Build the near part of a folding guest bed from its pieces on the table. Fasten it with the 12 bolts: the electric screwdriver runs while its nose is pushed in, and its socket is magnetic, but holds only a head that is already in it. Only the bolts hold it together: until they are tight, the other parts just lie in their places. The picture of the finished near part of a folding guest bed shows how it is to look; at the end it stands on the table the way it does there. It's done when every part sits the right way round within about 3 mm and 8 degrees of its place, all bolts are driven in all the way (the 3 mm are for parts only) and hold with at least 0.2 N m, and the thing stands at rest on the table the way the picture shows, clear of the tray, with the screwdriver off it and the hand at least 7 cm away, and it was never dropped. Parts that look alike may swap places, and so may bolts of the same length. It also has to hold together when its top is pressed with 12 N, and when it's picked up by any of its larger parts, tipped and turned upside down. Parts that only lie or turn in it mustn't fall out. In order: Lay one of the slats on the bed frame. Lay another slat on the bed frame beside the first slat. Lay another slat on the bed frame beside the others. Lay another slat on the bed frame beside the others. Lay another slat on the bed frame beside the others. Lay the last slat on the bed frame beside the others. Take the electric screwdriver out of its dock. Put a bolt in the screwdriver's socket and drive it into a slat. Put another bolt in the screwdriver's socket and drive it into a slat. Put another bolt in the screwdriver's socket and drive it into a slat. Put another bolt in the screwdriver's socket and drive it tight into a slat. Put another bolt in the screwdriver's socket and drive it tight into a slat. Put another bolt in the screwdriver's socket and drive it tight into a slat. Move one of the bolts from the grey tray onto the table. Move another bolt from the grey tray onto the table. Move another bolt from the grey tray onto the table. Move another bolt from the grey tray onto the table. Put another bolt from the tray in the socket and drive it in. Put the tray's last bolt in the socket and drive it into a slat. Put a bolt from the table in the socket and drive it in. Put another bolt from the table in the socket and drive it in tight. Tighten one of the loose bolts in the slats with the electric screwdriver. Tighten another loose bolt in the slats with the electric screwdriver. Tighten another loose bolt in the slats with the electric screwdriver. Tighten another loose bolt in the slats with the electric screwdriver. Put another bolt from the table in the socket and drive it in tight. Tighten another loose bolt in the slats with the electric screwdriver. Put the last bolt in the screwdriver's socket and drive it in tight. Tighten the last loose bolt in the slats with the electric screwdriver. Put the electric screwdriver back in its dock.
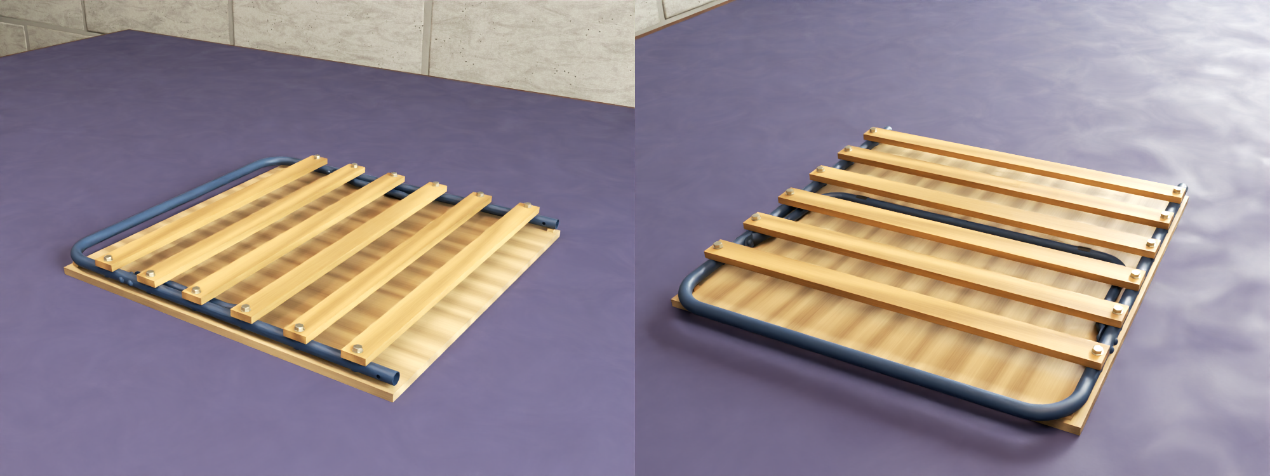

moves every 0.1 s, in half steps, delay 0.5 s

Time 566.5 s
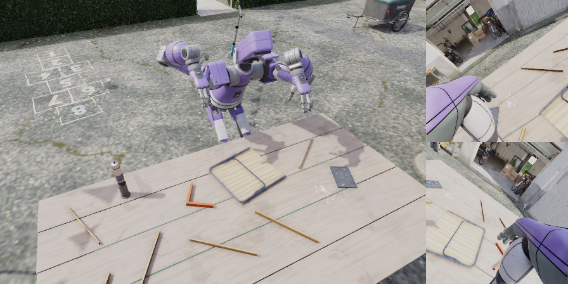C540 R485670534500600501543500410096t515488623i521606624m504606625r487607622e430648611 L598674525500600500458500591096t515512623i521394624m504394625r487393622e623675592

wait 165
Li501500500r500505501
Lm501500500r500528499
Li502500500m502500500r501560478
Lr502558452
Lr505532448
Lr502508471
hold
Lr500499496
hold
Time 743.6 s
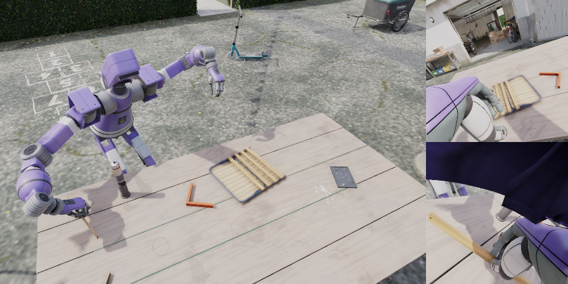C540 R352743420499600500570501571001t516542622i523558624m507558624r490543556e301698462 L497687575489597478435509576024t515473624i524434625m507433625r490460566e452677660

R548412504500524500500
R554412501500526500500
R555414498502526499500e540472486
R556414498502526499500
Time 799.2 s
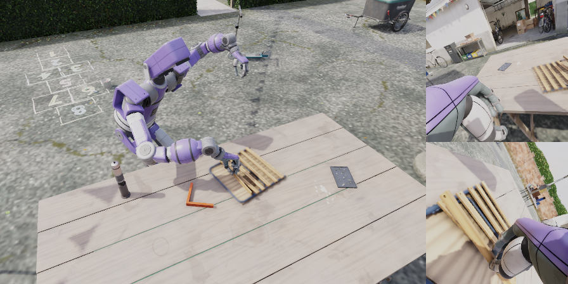C540 R521750484524591467581500559000t516541623i524556625m507556625r490543556e419715483 L537687633495597476418509556024t515473624i524434625m507433625r490460566e471677703

R500512496504494494500
R498512496505496496500e493500499
R499510498503496496500
R502506499
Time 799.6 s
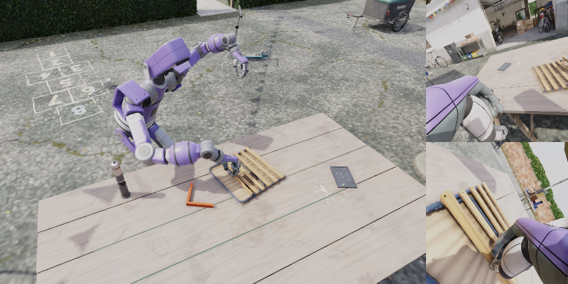C540 R521752483528591470579496561000t516541623i524556625m507556625r490543556e417716483 L537687633495597476418509556024t515473624i524434625m507433625r490460566e471677703

R500508500
R500506500
R500506500
R500506500
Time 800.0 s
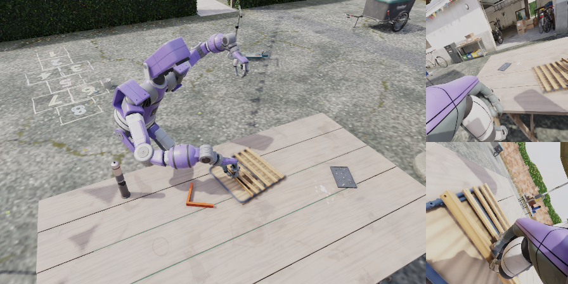C540 R521754483532591473576492564000t516541623i524556625m507556625r490543556e416717483 L537687633495597476418510556024t515473624i524434625m507433625r490460566e471676704

R500508500
R500508500
R500500500
Rt502512496
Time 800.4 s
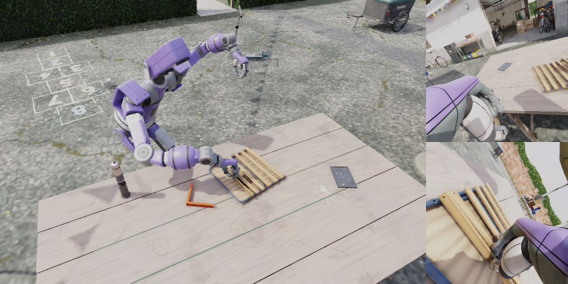C540 R521756483533591474576491564000t516541623i524556625m506556625r490543556e416718483 L537687633495597476418509556024t515473624i524434625m507433625r490460566e471676704

hold
hold
hold
hold
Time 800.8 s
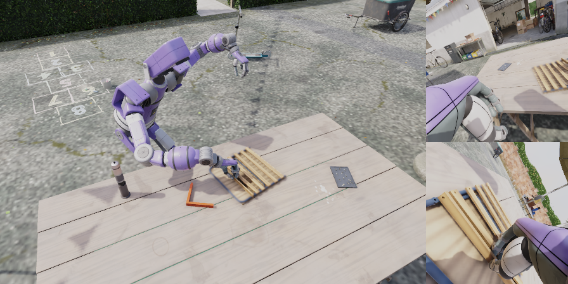C540 R521756483533591474576491564000t516541623i524556625m506556624r490543556e416718483 L537687633495597476418509556024t515473624i524434625m507433625r490460566e471676704

hold
hold
hold
hold
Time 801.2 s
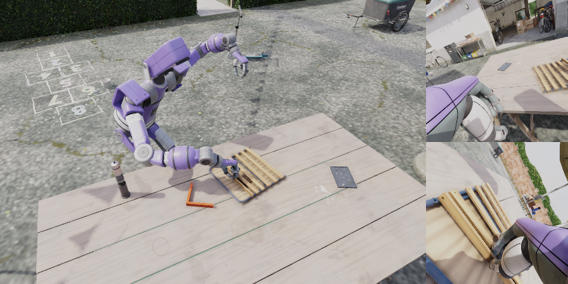C540 R521756483533591474576491564000t517541623i524556625m506556624r490543556e416718483 L537687633495597476418509556024t515473624i524434625m507433625r490460566e471676704

hold
Rt501513495
hold
hold
hold
hold
hold
hold
hold
Ri498493498m500495498
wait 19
R500498500
R500496500
R501494502500502500500
R500496504500504500500i499493497
R498500505500504500500
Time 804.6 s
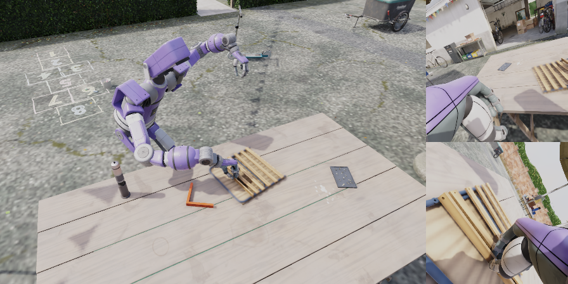C540 R521756483533591474576491564000t516541623i523557625m507556625r490543556e416718483 L537687633495597476418509556024t515473624i524434625m507433625r490460566e471676704

R499502503
R500504500
Rt501511496i499494498m499495498
Rt500505498i500498499m500498499
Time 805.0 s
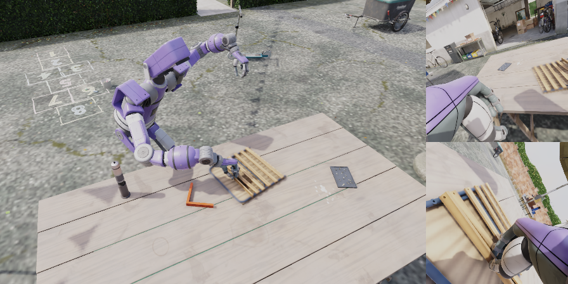C540 R521756483532591473577492563000t516541623i523557625m507556625r490543556e415718483 L537687633495597476418509556024t515473624i524434625m507433625r490460566e471676704

Rt500499500i500501500m500501500
Ri500501500
Rt500498500i500501500m500502500
Rt500498500i500502500m500502500
